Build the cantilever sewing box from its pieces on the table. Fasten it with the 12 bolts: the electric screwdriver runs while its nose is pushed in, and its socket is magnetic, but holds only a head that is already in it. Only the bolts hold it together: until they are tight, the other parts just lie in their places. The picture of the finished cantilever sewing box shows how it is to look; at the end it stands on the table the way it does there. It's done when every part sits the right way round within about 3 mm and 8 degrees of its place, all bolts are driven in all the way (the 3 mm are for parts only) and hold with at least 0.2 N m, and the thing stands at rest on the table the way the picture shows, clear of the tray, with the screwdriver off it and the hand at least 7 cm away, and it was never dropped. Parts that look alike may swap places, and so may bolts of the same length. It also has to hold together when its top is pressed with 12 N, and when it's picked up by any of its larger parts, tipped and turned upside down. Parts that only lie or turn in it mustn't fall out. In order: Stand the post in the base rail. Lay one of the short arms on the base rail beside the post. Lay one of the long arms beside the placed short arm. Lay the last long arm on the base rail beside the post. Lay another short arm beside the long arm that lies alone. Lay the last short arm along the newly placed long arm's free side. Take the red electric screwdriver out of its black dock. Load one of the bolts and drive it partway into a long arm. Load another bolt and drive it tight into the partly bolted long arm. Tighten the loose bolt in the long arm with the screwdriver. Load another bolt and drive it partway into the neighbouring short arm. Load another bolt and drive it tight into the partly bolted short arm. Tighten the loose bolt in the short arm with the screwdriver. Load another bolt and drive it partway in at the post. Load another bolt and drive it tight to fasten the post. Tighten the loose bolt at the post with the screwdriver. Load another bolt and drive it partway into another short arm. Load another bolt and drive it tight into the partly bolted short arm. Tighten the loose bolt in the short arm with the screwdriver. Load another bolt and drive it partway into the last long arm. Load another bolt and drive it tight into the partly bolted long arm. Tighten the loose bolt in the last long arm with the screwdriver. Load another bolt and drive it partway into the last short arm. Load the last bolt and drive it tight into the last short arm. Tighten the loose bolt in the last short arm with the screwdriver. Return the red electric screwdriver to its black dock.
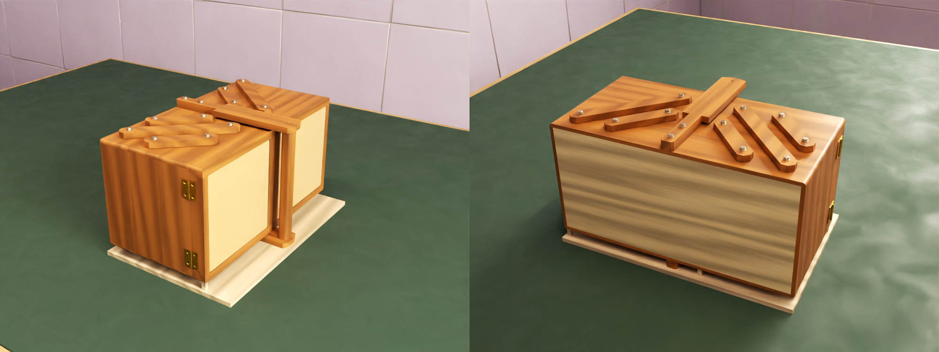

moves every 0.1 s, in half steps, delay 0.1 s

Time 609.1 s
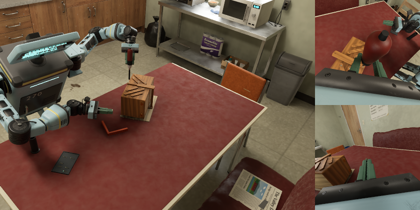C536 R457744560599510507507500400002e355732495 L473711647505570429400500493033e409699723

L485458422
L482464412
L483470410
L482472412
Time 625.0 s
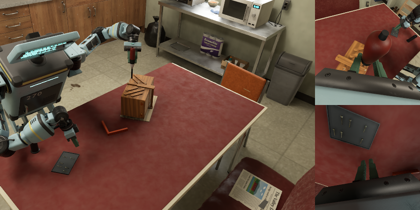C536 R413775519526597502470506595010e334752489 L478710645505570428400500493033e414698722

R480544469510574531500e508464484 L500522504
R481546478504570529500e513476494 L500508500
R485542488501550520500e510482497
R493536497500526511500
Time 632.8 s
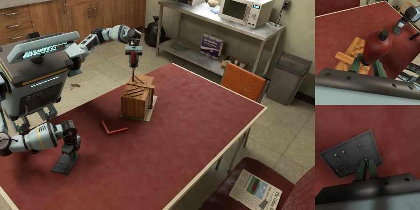C536 R408794513500600500532500595010e336747487 L480716647505570428400500493033e412699722

hold
hold
hold
hold
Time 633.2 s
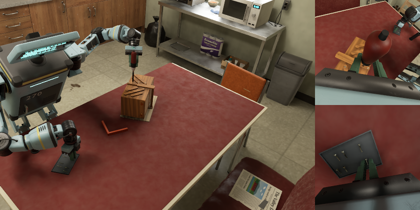C536 R408794513500600500532500595010e336747487 L480716647505570428400500493033e412699722

hold
hold
hold
hold
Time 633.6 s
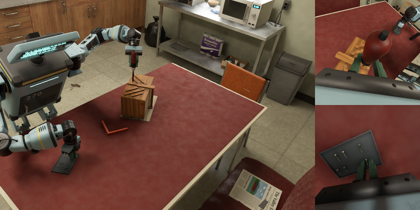C536 R408794513500600500532500595010e336747487 L480716647505570428400500493033e412699722

hold
hold
hold
hold
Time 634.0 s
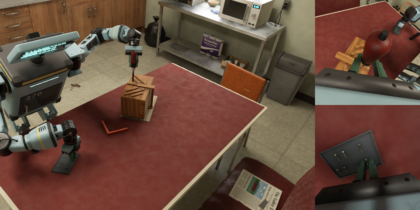C536 R408794513500600500532500595010e336747487 L480716647505570428400500493033e412699722

hold
hold
hold
hold
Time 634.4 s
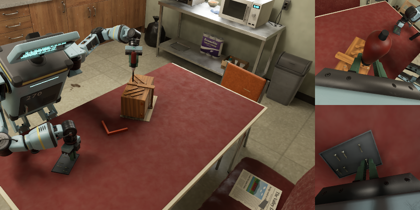C536 R408794513500600500532500595010e336747487 L480716647505570428400500493033e412699722

hold
hold
hold
hold
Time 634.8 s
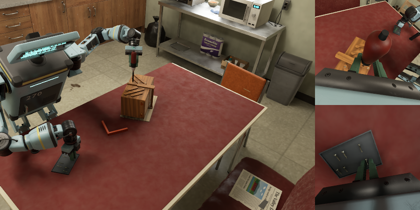C536 R408794513500600500532500595010e336747487 L480716647505570428400500493033e412699722

hold
hold
hold
hold
hold
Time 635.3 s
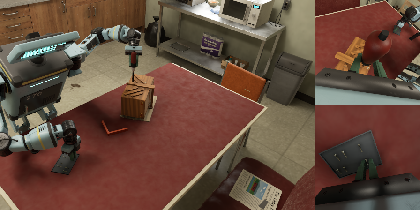C536 R408794513500600500532500595010e336747487 L480716647505570428400500493033e412699722

hold
hold
hold
hold
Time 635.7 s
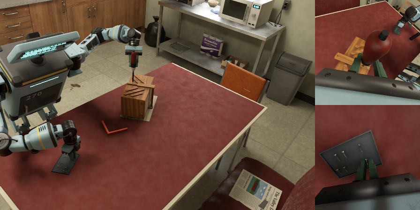C536 R408794513500600500532500595010e336747487 L480716647505570428400500493033e412699722

hold
hold
hold
hold
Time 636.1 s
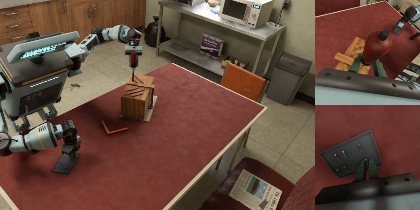C536 R408794513500600500532500595010e336747487 L480716647505570428400500493033e412699722

hold
hold
hold
hold
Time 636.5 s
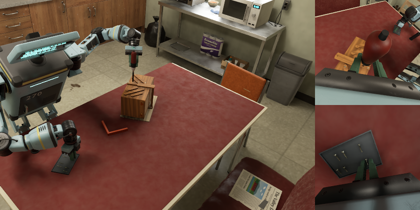C536 R408794513500600500532500595010e336747487 L480716647505570428400500493033e412699722

hold
R500504500500500500490
L501502498
L501506498
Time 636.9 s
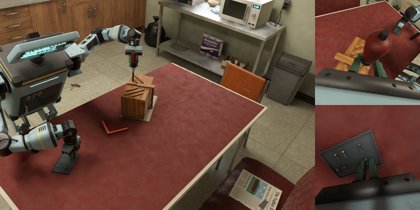C536 R408794513500600500532500595009e336747487 L480716647505570428400500493033e412699722

L500508500
L500506500
L500504500
R498502499 L500504500
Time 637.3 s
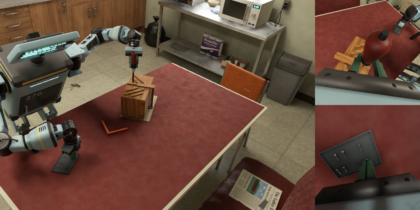C536 R408794513500600500532500595002e336747487 L480718647505570428400500493033e412699723

R498492499 L501504498
R503476499498498499500
R520454499490486492500
R539442500482472487500
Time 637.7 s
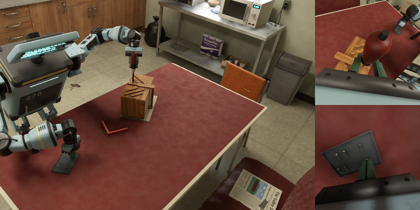C536 R408792513501600499532501595002e336746487 L480718646505570428400500493033e412699723

R559444501468456482500 L500504500
R573450504458444476500
R577454510453440476500 L502504501
R576454514453440478500e536454512
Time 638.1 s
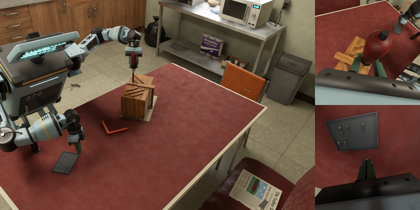C536 R420780513518596480502520598002e343738488 L480718647505570428400500493033e412699723

R575456517450440479500 L501504498
R572458519449440483500 L500504496
R569458522445440486500
R563456526445442486500
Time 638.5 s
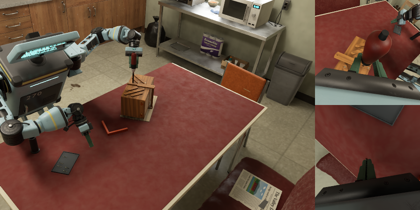C536 R436770517545580460466556575002e351728491 L480718646505570428400500493033e412699723

R556458534445444488500e525456514
R551458541441446491500 L500504500
R544460549439448492500 L500506500
R538464553439448492500 L500508500
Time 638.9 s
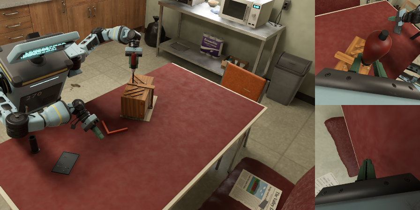C536 R449761524570556455450583525002e357719494 L480718646505570429400500493033e412699722

R533468553438450494500 L501510498
R530472556436452495500
R523476558436452495500e521454525 L500508500
R517480558435454497500
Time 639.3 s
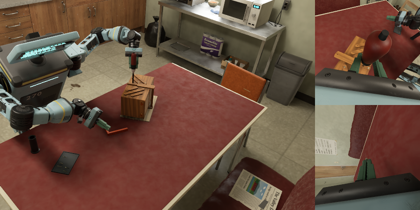C536 R456753536588532465456582465002e362711499 L480719646505570428400500493033e412699723

R510482557433458496500
R506484558431458495500 L501506498
R500490556430460497500e513450533
R496492550430462497500 L501508498
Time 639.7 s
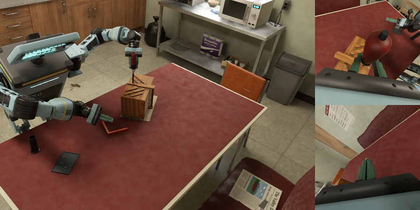C536 R459749549598516484478552417002e365701505 L480719647505569428400500493033e412700723

R493488542437466498500e501456520
R491480535445470498500e495464507
R494474521467480498500 L500508500e499498502
R500472506487492500500
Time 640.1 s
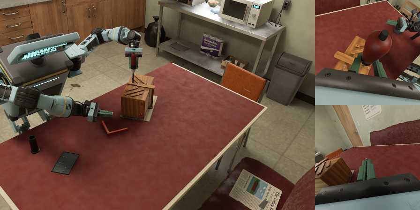C536 R457746559599511504503506400002e366691510 L480719647505569428400500493033e412699723

R501486503
R502490501
R500500500500500500500 L501502498
L501498498
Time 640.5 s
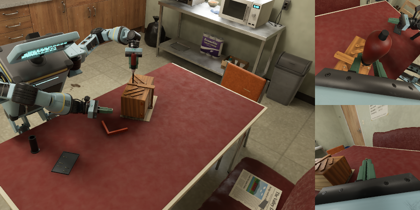C536 R457742560599511507507501400002e365688510 L480719647505569428400500493033e412700723

hold
hold
hold
hold
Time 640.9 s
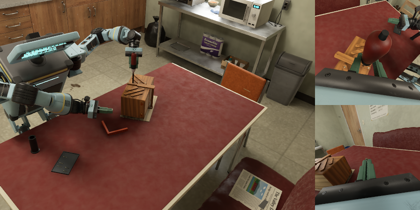C536 R457742560599511507507500400002e365688510 L480718646505570428400500493033e412700723

hold
hold
hold
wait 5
L500506500
